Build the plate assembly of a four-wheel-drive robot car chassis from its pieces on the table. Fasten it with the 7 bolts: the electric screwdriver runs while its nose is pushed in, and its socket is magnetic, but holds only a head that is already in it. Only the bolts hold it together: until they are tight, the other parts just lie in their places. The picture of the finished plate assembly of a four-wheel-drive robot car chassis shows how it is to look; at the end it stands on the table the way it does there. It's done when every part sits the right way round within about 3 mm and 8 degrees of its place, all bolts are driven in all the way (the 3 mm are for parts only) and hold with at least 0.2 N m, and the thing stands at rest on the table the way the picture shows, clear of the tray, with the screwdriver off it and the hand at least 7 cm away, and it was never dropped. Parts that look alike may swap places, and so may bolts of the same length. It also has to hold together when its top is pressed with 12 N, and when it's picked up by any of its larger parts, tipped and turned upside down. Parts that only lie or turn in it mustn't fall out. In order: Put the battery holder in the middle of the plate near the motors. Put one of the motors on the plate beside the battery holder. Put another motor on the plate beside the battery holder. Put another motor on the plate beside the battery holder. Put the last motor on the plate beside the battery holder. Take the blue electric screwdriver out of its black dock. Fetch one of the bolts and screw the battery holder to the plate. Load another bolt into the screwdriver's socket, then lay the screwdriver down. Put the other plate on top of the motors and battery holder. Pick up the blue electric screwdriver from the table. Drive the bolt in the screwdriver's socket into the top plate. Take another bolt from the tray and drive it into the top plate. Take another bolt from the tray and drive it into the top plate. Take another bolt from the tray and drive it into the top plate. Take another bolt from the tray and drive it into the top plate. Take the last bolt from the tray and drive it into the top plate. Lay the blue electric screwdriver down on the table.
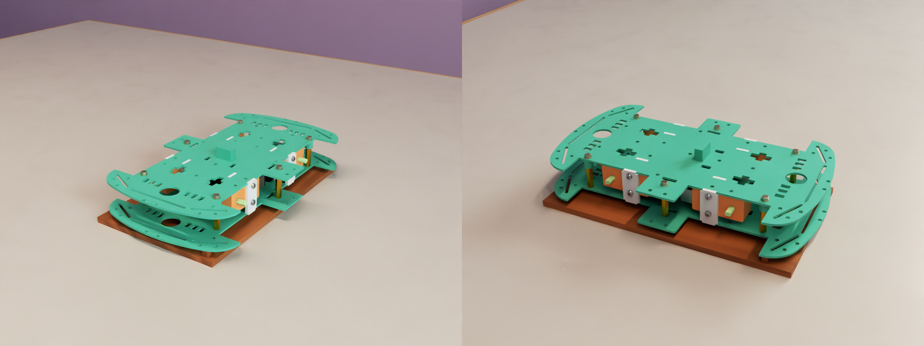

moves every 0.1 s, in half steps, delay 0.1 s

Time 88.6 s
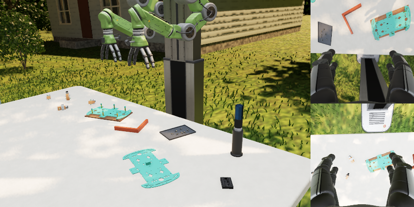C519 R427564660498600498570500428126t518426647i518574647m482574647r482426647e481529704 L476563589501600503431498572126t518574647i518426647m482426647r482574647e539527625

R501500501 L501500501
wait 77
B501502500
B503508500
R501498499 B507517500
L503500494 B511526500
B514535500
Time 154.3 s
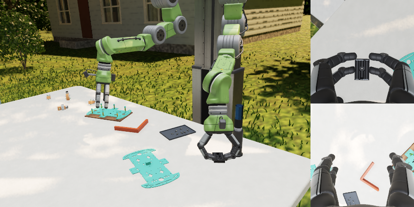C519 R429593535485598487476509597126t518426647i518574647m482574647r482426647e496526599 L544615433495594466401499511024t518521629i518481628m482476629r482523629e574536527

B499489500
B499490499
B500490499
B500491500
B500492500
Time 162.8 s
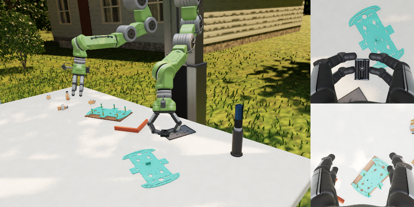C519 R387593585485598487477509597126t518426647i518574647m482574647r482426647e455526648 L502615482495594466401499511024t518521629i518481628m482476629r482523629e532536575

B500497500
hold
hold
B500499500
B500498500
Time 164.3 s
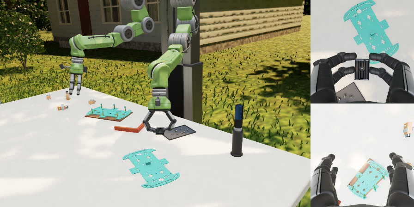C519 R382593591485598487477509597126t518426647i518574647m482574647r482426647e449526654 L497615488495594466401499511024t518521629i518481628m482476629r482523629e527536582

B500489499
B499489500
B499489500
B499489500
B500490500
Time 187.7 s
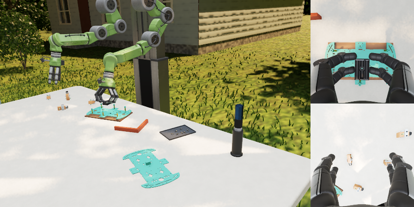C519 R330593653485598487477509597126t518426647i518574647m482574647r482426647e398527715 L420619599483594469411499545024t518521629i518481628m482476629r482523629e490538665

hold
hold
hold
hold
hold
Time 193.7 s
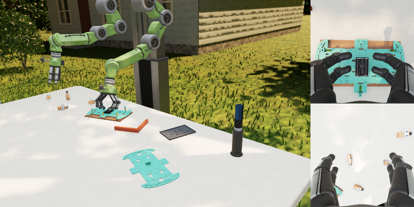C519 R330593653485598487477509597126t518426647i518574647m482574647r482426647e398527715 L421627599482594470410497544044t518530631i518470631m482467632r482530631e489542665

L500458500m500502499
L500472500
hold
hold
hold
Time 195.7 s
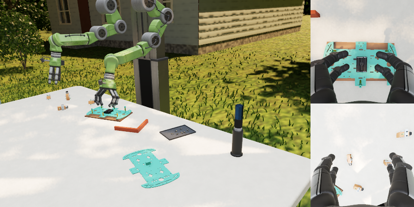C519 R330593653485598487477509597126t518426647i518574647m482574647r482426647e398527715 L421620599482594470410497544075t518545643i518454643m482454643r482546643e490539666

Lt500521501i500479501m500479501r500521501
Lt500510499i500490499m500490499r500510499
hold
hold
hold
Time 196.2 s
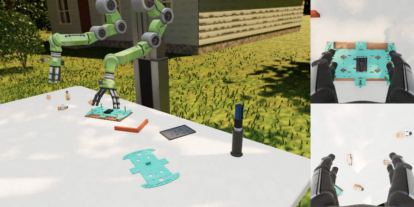C519 R330593653485598487477509597126t518426647i518574647m482574647r482426647e398527715 L421620599482594470410497544126t518574647i518426646m482426646r482574646e490539666

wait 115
R503500500500496500500t500502501i500498501m500498501r500502501 L501496501t500499500i500502501m500502501r500498501
R504506499500488500500t500506502i500492503m500492503r500508503e501514501 L502494496503498500500t500494502i500509503m500509503r500491503
R507512493497474500500t500510503i500485504m500485504r500515504e500530503 L498488489506496497500t500490503i500516505m500516505r500484505
R512520486497456500500t500514504i500478505m500478505r500522505e500540503 L495480480510496496500t500485504i500523505m500523505r500477505
R514526479494440500500t500510502i500483503 L493472474512496495500t500489502i500517503m500517503r500483503e466490474
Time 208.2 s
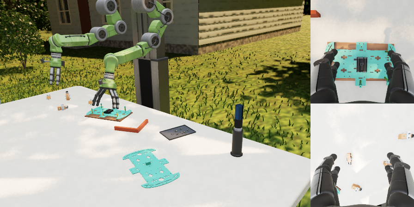C519 R331595652486598486469509595118t518432649i518566649m482566649r482434649e398530715 L421620598483594472410496543118t518568649i518434649m482434649r482566649e489540665

R517532477494430500500t500511501i500484501m500484501r500516501 L494470470515494492500t500490501i500516501m500516501r500484501
R517534477491428502500t500504500i500494500m500493500r500507500 L493470469515494492500t500496499i500506499m500506499r500494499
R519538480490428504500t500507499i500491499m500490499r500510499 L493472471516494494500t500493499i500510498m500510498r500491498
R519532480488426505500t500505498i500495498m500496498r500504498 L494470473516494494500t500494498i500505497m500505497r500495497e462498461
R519532480485426508500t500510498i500489497m500490497r500510497 L494468473516494494500t500488497i500511496m500511496r500489496
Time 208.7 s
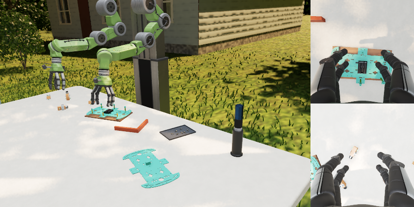C519 R336603644497597475421513560082t518447651i518545652m482544652r482456652e397536715 L419613590489598483408496538080t518553650i518457651m482457651r482544651e480538657

R519534480484428509500t500508497i500493496m500493496r500507496 L494470470515494492500t500487497i500511496m500511496r500489496e461502454
R518534478483430510500t500498497i500511496m500510496r500490496e490516495 L492466467515494492500t500478495i500522493m500522493r500478493
R520538477481430512500t500499498i500509498m500509498r500491498 L494472470516494491500t500481496
R517532477480434513500t500497499i500509499m500510499r500490499 L493468471516494494500t500482496i500517495m500517495r500483495
R515532484481442512500t500501500i500502500m500502500r500498500 L495478477513494494500t500502502i500491503m500491503r500509503
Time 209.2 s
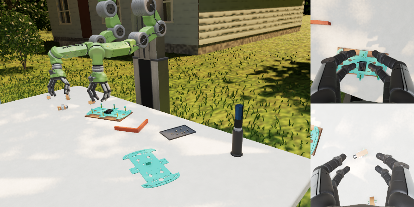C519 R342611637509593464400509500075t518453647i518544647m482544647r482456647e395542714 L417605583495600496405497533031t518527645i518480643m482480643r482520643e470535646

R510518488487458509500i500501500m500501500r500499500 L498480483510496496500
R507510493491474505500 L499488490506498497500
L502494496
hold
L503498503
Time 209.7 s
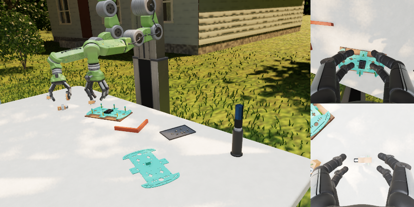C519 R345616634516589458406502467076t518454647i518546647m482546647r482454647e392546713 L416602579499600504404498529041t518529647i518472646m482472646r482528646e466532639

hold
R501500501
hold
hold
hold
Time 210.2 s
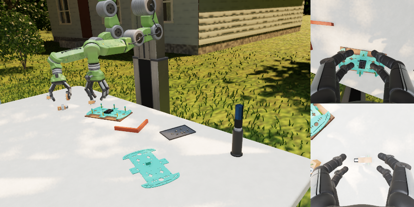C519 R345616634516589458406502467076t518454647i518546647m482546647r482454647e393546713 L416602579499600504404498529041t518529647i518471646m482472646r482529646e466532639

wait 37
R501500501
R503508497
R503520492
R504534483
R504544480501500499500
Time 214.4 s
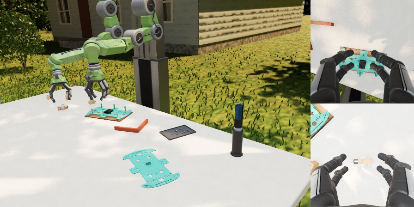C519 R346619633516589458406502467076t518454647i518546647m482546647r482454647e392546712 L416601579499600503404498529041t518529647i518471646m482472646r482529646e466532639

R507540480
R508530485
R506520492
R503510497
R503504500
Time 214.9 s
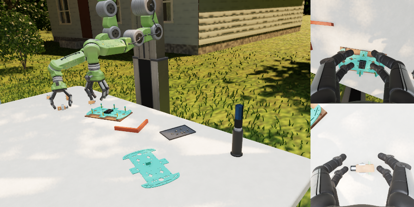C519 R347627628517590459406503467076t518454647i518546647m482546647r482454647e389548708 L416602579499600504404498529041t518529647i518471646m482472646r482529646e466532639

hold
hold
Rt500503500i500498500m500498500r500502500
Rt500505500i500496500m500496500r500504500
Rt500505500i500496500
Rt500505500i500495500m500496500r500504500
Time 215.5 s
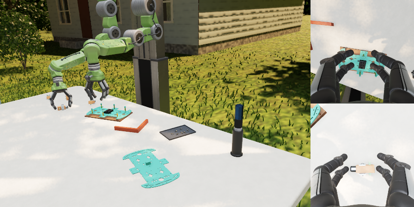C519 R347628628517590459406502467070t518458647i518543647m482544647r482456647e389548708 L416602579499600504404498529041t518529647i518471646m482472646r482529646e466532639

Rt500505500i500495500m500495500r500505500
Rt500505500i500495500
Rt500505500i500495500m500495500r500505500
Rt500505500i500495500m500495500r500505500
Rt500505500i500495500m500499500r500500499
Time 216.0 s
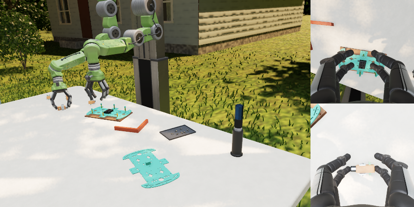C519 R347628628517590459406502467055t518466647i518537647m482538647r482462647e389548708 L416602579499600504404498529041t518529647i518471646m482472646r482529646e466532639

Rt500505500i500495500
Rt500505500i500494500
Rt500505500i500494500
Rt500505500i500494500
Rt500505500i500494500
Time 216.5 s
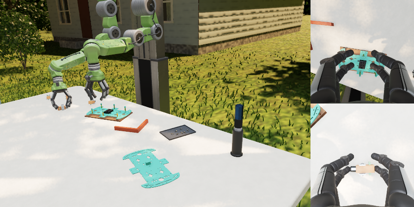C519 R347628628517590459406502467039t518474647i518528647m482538647r482461646e389548708 L416602579499600504404498529041t518529647i518471646m482472646r482529646e466532639

Rt500505500i500494500
Rt500505500i500494500
Rt500505500i500494500
Rt500505500i500494500
Rt500505500i500494500
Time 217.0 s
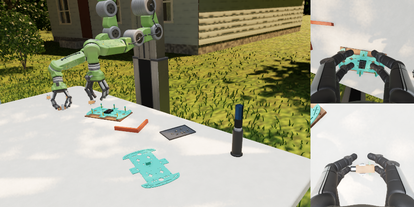C519 R347628628517590459406502467022t518482647i518520647m482538647r482461646e389548708 L416602579499600504404498529041t518529647i518471646m482472646r482529646e466532639

Rt500505500i500494500
Rt500505500i500494500
Rt500505500i500494500
Rt500505500i500494500
Rt500505500i500494500
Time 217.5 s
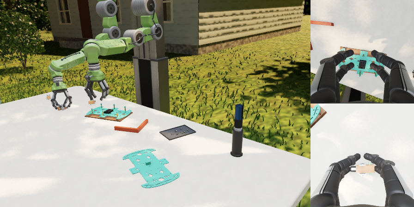C519 R347628628517590459406502467005t518490647i518511647m482538647r482461646e389548708 L416602579499600504404498529041t518529647i518471646m482472646r482529646e466532639

Rt500505500i500494500
Rt500503498i500494497m500493499r500507500
Rt500507495i500487492m500484497r500515498
Rt500513492i500480487m500476494r500524495
Rt500514493i500480488m500475494r500525495
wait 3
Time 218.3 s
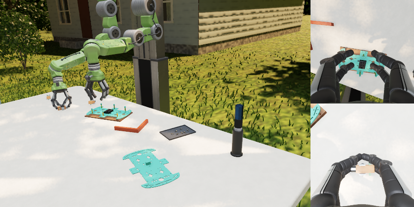C519 R347628628517590459406502467000t518494645i518505645m482536646r482463646e389548708 L416602579499600504404498529041t518529647i518471646m482472646r482529646e466532639

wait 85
R501492501 L500498503503502503500
R501484501 L500498506507504510500e506512497
R503470500499496501500 L500500508515510519500e512522495
R507458499496490504500 L499500514523518531500e515530489
R512456495490476509500e505488506 L496498517531524543500e515528481
R520468492485460513500 L495498518535528547500
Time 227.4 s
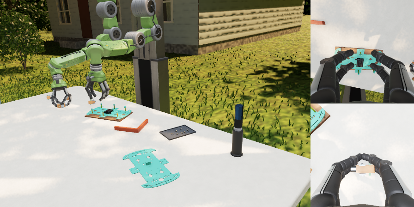C519 R347623628517589458407501464000t518494645i518505645m482536646r482463646e391549709 L415602581487598513408483535041t518529647i518471646m482471646r482529646e468536639

R526478487481446517500 L493498520537530550500
R530488486476440522500 L492500521537528553500
R532490485473436521500 L493500522534526555500
R532490485472436523500 L495500521531522558500
R531486483469438525500 L495500524528520561500e505522455
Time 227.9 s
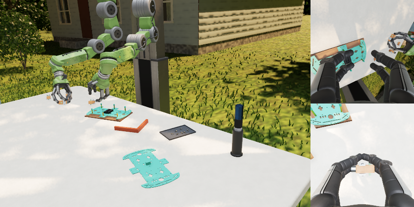C519 R355617625523584451433478429000t518494645i518505645m482536646r482463646e393549711 L412601587455575548437435543042t518529647i518471646m482471646r482529646e470538630

R533490486469438528500e504514502 L492500524527516562500e504534456
R533490486468440527500 L490502525527516559500e499542457
R529486484466440528500e499504496 L490500522524514556500e494536452
R530492486466442528500 L492502518520512546500e491530457
R531486483463442528500e499502496 L494496511514508533500
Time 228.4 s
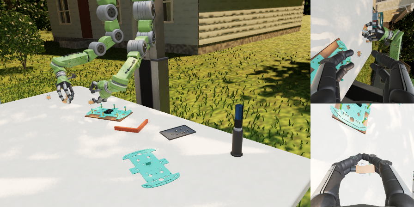C519 R364615622533576444486445417000t518494645i518505645m482536646r482463646e394554711 L410600594436531570486406530042t518529647i518471646m482471646r482529646e471546619

R533492486462444529500 L497498508509504519500
R530486486459446532500
R532490487459448532500
R530488486457448531500e499510496 L501498504
R530490486456450532500
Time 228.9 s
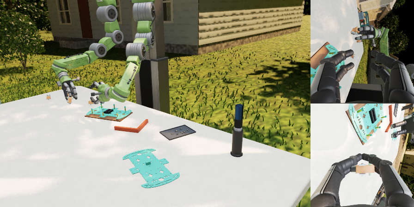C519 R372612619542566438539425447000t518494645i518505645m482536646r482463646e395556711 L409599595434516574503403523042t518529647i518471646m482471646r482529646e470548614

R530490486455452533500
R530490486453454535500e502510496
R532490487453454535500
R532490487452456536500
R532488485450458534500e499508493
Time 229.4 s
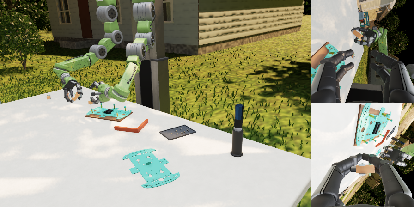C519 R380611615552554434573431501000t518494645i518505645m482536646r482463646e395559710 L409599595434516574503403523042t518529647i518471646m482471646r482529646e470548614

R531488483449460536500
R532488485449462536500
R532490487447464537500e503508494
R530488486446466536500
R530490486446468536500
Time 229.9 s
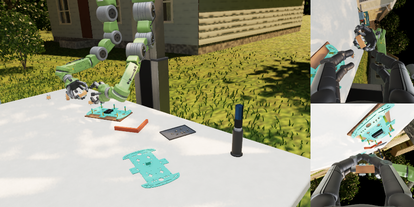C519 R387609610561542432579469553000t518494645i518505645m482536646r482463646e396562709 L409599595434516574503403523042t518529647i518471646m482471646r482529646e470548614

R529492487447470534500e498506489
R523492490456474529500
R517494492469482520500
R510496496484490512500
R504496502491496505500
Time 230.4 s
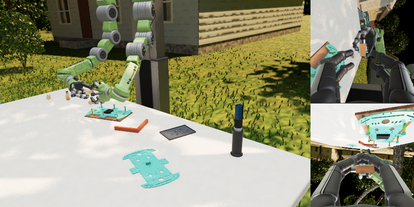C519 R393607606568531433566515574000t518494645i518505645m482536646r482463646e396563707 L409599595434516574503403523042t518529647i518471646m482471646r482529646e470548614

R501498504
R500500503500500500500
hold
hold
hold
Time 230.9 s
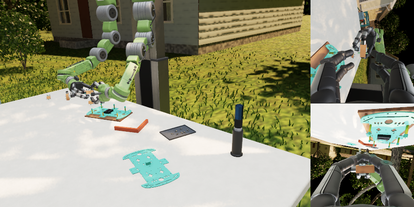C519 R393607606568531434564519575000t518494645i518505645m482536646r482463646e396563706 L409599595434516574503403523042t518529647i518471646m482471646r482529646e470548614

hold
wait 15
L495500510
L488500516500498503500e499518520
L479502527500496503500e500532535
R501498504e499498499 L471504534500496503500e501538543
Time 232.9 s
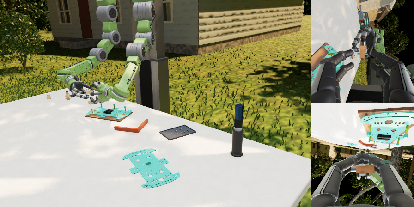C519 R393607605568531434564519575000t518494645i518505645m482536646r482463646e396563707 L407599597433515573504403523042t518529647i518471646m482471646r482529646e470549615

L473504533500496503500
L480504523e499524525
L491502514
hold
hold
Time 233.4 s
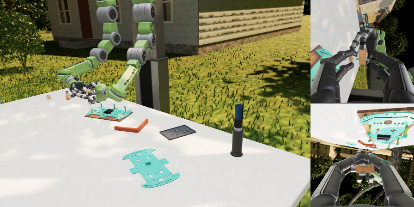C519 R393607606568531434564519575000t518494645i518505645m482536646r482463646e396564707 L402600602432514572504403524042t518529647i518471646m482471646r482529646e470556624

hold
hold
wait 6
L497498506
L495500510
L492500512
